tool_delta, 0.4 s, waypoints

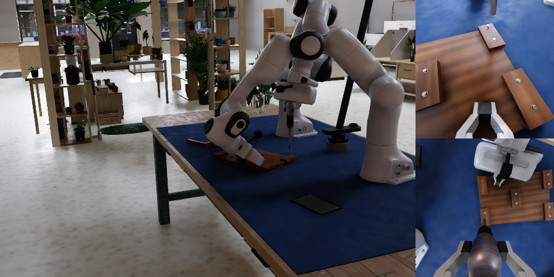R 335 374 1810, -28 93 -23, -62 0 78, 34. L 187 579 1759, 70 64 31, 41 0 -91, 0. Camera 610, -1 26 97, 100 3 0

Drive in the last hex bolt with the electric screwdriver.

R484501498499500500466 L498501504500500500501
